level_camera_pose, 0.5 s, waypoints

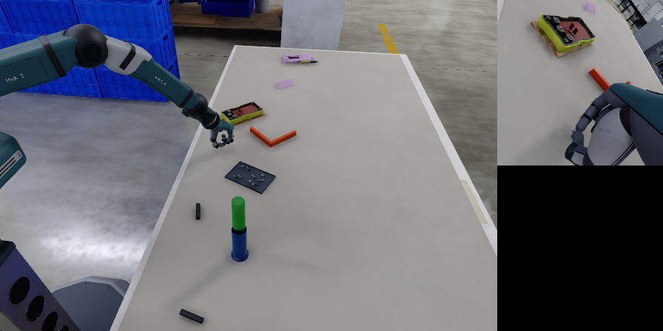R -96 772 980, -3 99 -11, 76 9 64, 0, tips 18 36 105, 19 54 108, 7 45 65. Base. Camera 1551, 0 66 75, 100 0 0
R476693495497599489576509564000t500500500i500500500m500500500 B500500500

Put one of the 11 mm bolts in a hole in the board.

R472693486464593503591535522000t499501500i501497498m500499501
